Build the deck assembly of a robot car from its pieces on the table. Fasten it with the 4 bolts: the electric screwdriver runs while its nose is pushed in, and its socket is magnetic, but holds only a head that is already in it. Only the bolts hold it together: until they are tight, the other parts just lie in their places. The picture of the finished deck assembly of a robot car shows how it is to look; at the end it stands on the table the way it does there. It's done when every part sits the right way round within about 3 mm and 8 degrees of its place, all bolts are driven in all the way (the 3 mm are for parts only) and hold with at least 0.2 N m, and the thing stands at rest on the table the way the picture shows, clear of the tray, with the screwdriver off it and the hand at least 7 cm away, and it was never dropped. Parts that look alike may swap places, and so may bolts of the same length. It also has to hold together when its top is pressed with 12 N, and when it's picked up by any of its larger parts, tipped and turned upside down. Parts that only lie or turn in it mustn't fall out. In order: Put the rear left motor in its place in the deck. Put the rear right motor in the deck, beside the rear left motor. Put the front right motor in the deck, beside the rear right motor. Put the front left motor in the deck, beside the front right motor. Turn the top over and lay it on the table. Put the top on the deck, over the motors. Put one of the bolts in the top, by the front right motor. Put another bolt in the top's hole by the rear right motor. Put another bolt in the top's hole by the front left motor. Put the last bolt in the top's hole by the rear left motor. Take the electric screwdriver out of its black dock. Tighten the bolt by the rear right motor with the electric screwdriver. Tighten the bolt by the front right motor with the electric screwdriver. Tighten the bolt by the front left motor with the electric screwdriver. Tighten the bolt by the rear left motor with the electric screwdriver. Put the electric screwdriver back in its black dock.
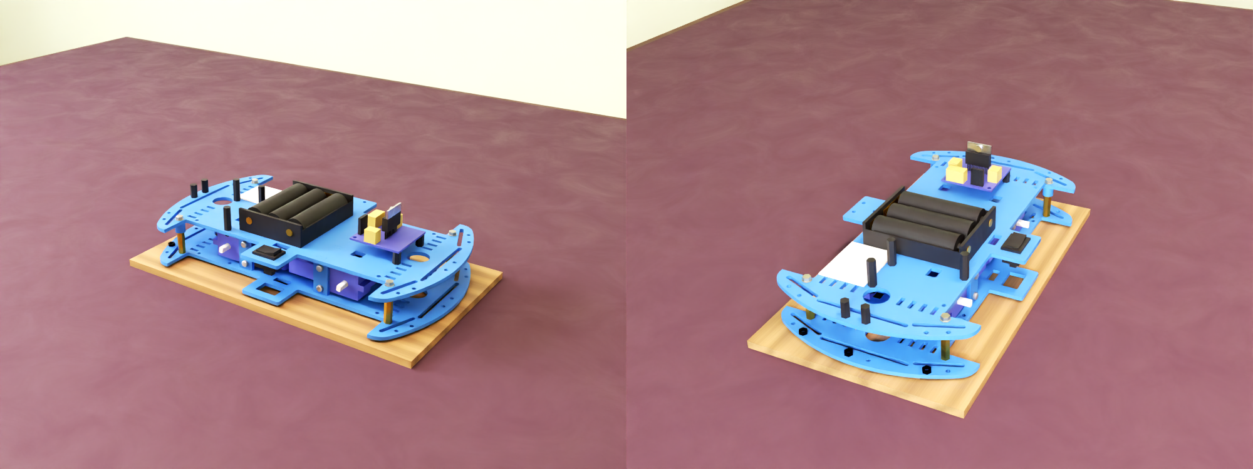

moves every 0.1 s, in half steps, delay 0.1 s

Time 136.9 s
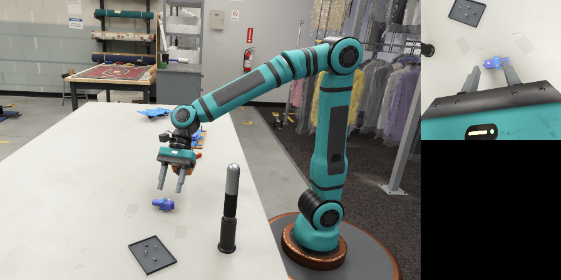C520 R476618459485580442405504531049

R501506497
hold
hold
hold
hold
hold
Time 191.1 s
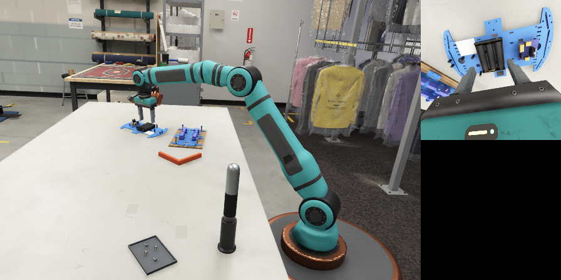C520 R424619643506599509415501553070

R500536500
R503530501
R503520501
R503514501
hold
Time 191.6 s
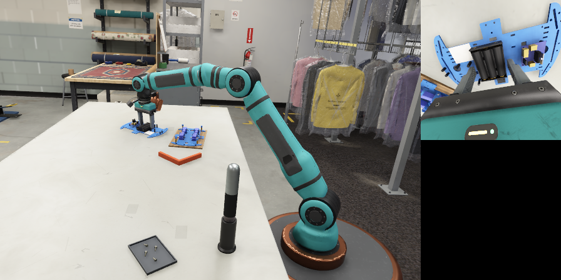C520 R424626643506599509417500556070

R502500499
R502498499500500500460
R502498499500500500460
R502496499500500500460
R502496499500500500490
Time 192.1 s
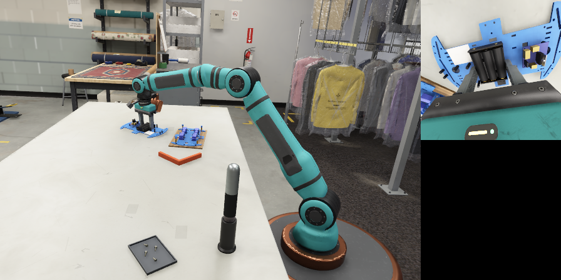C520 R424628643506599509417500556060

R502496499500500500490
R502496499500500500490
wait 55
R502494499
R502484499
R503468498500502500500
R511444495501506502500
R520422491499514503500
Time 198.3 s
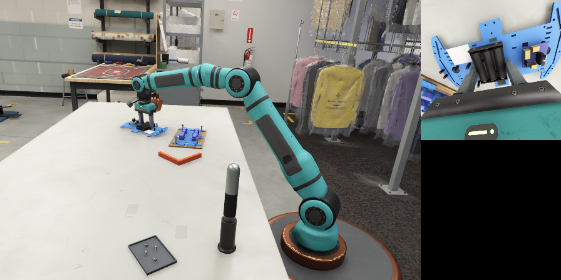C520 R424625643506599508418500557060

R541412481501524504500
R560410474499536506500
R579422464498542507500
R591438458498546507500
R597458455497546506500
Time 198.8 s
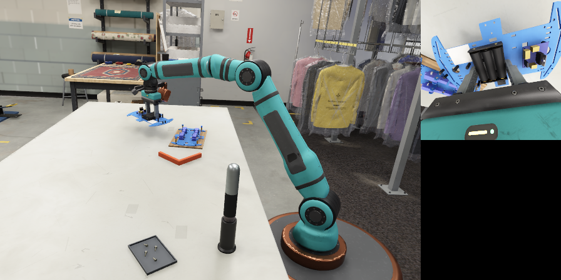C520 R434610639504600507431498572060

R601472453497546506500
R605484453498546506500
R609492453497546505500
R611498454497548505500
R609502452496548504500
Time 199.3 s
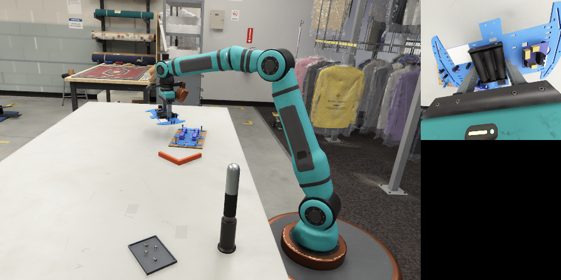C520 R454606630501600504458497591060

R607504452496548505500
R605506453496546505500
R601512455495546505500
R592516459495544503500
R573522465496538503500
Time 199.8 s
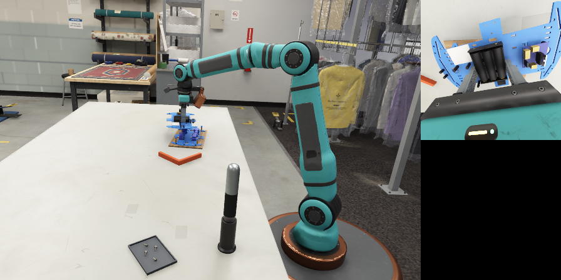C520 R475608621498600501490498600060

R552524475498528502500
R532522484
R518518492
R508512496
R504508498
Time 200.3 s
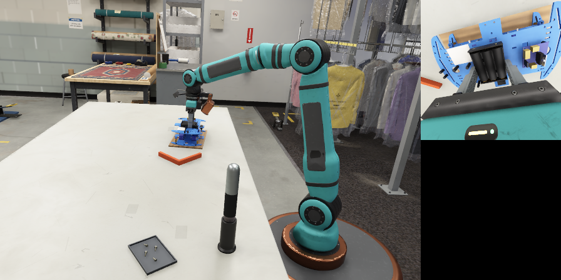C520 R483614617497600500506500600060

hold
hold
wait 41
R502498500
R504504500500502500500
R504510500
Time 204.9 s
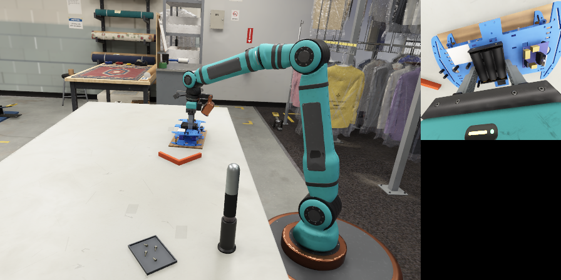C520 R483615617497600500506500600060

R504514500
R504514500
R504512500
R502508498
R502506498
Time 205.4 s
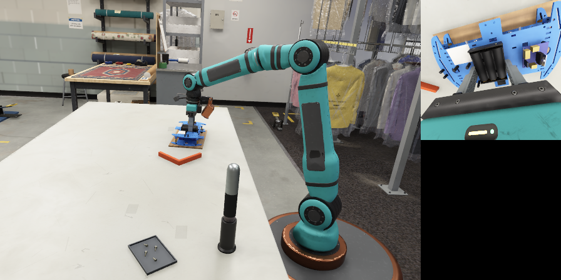C520 R484618617497600500507500600060

hold
R502502500
hold
R500498500
R496498500
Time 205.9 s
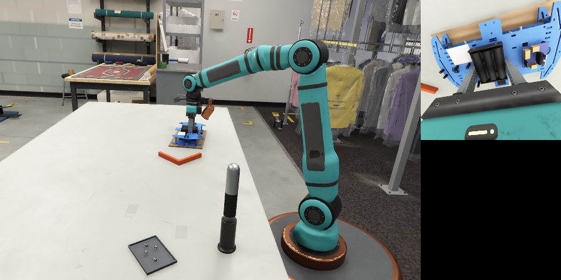C520 R484619617498600500507500600060

hold
R496498498
R500498498
R502498498
R506500498
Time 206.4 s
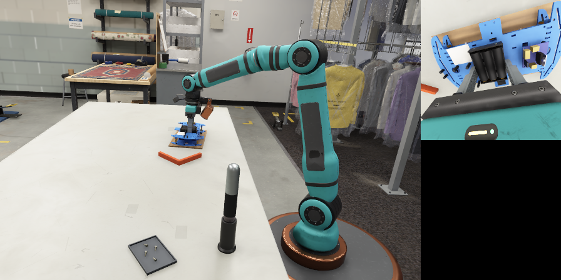C520 R483619617498600500507500600060

R508500497
R510500499
hold
R504500500
R500500498
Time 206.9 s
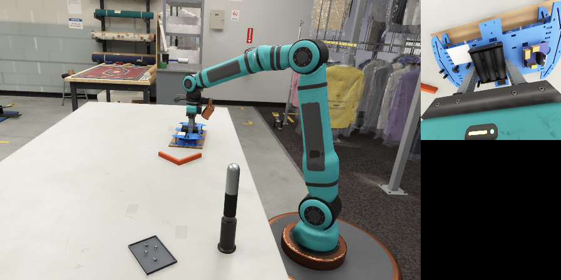C520 R484619617498600500506500600060

R498500498
R496502498
R494502498500500500500
hold
hold
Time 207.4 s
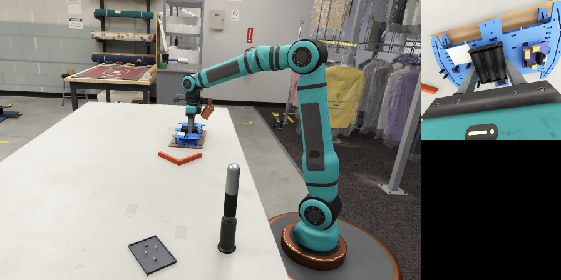C520 R483619617499600500507500600060

R502500498
R504500498
R506500498
R508502497
R508502497
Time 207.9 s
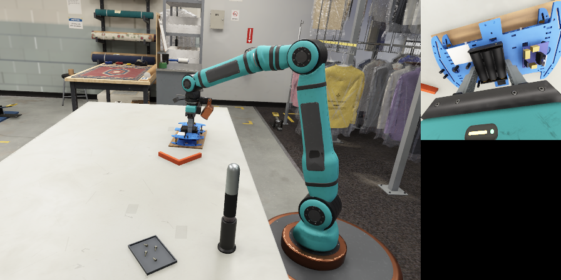C520 R483619617499600500506500600060

hold
R502500500
R498500500
R496500500
R496500500
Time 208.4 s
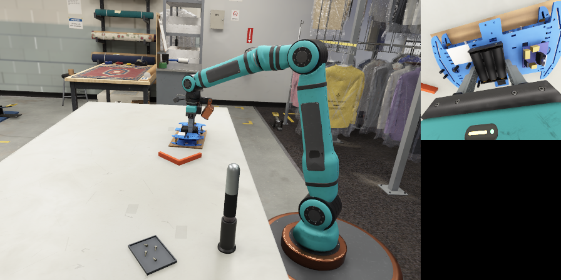C520 R483619617499600500507500600060

R496500498
hold
R502500498
R506500498
R508500497
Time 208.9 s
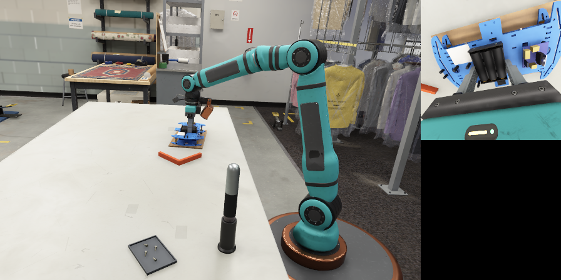C520 R483619617499600500506500600060

R508500497
R508500497
R504502498
R502502498
R498504498
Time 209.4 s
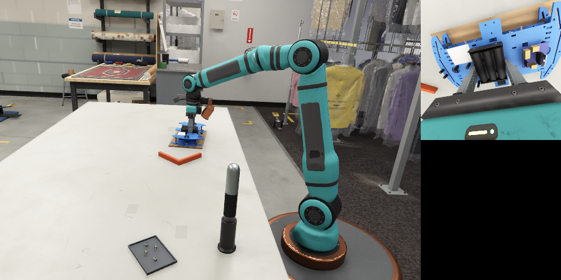C520 R484619617498600500506500600060

R498504498500500500500
hold
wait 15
R500502498
R502498500500500504500
R504498500500500506500
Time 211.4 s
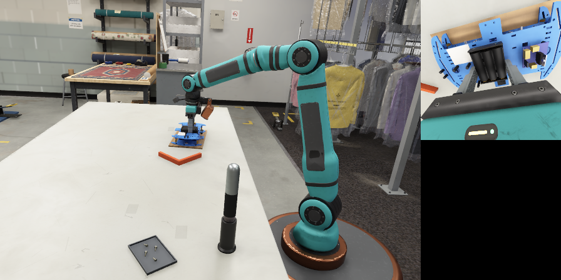C520 R483619617499600500506500600060

hold
R504498498
hold
R500498498
R498498498
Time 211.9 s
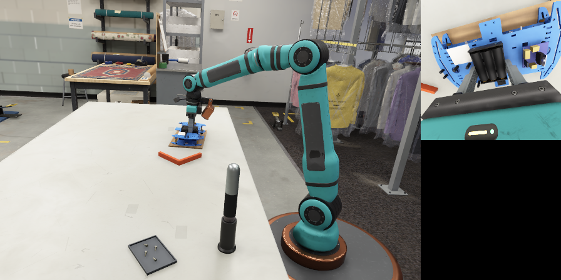C520 R484619617497600500506500600060

R496498498
R496498498
hold
hold
R504500500
R506500500
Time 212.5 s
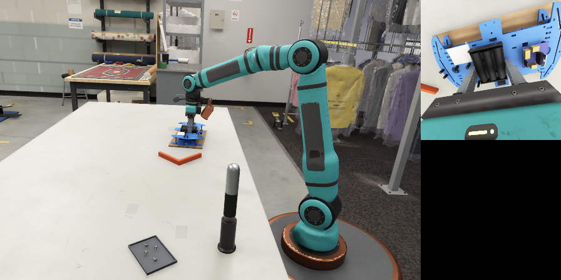C520 R483619617498600500506500600060

R508500499
R508500497
hold
R504500498
R500500498
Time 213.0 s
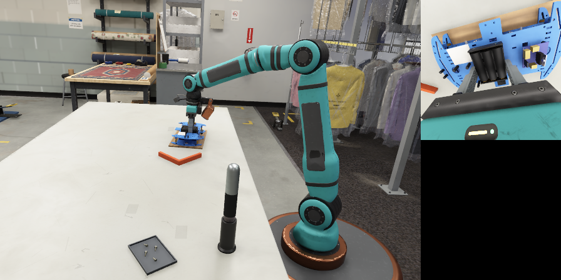C520 R484619617497600500506500600060

R498500498498500498500
R496502500
R496500500
hold
hold
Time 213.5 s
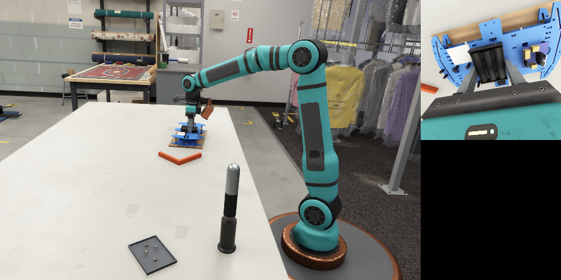C520 R483619617499600500506500600060

R504500498500500502500
R506500498
R508500498
R508502498
hold
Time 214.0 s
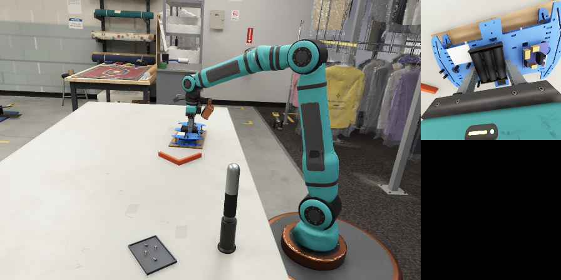C520 R483619617498600500506500600060

hold
R502502498
R498502498
R496502498
hold
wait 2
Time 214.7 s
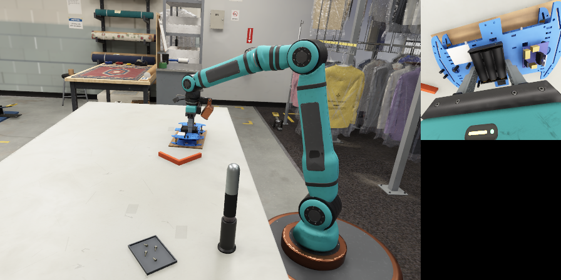C520 R483619617499600500506500600060

R502500498
R506500498
R508500499
hold
hold
R502502500
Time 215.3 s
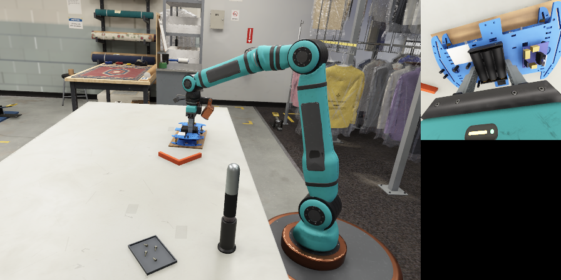C520 R484619617498600500506500600060

R500502498
R500504498500500500500
hold
hold
R500502500
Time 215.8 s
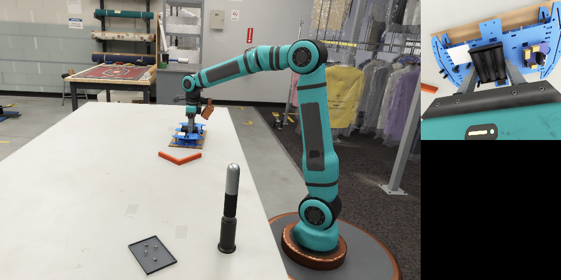C520 R483619617499600500506500600060

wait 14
R500502498500500500500
R496498498500500496500
R494496498500500494500
hold
hold
hold
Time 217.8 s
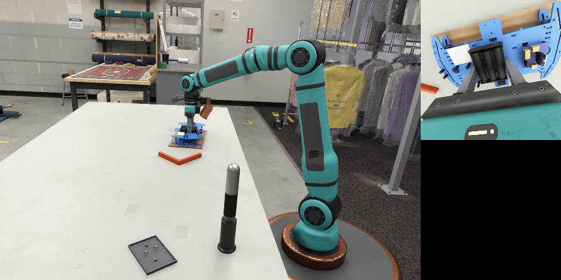C520 R482619617501600500506500600060

R504498498
R506498498
R508498497
R508498497
R508498497
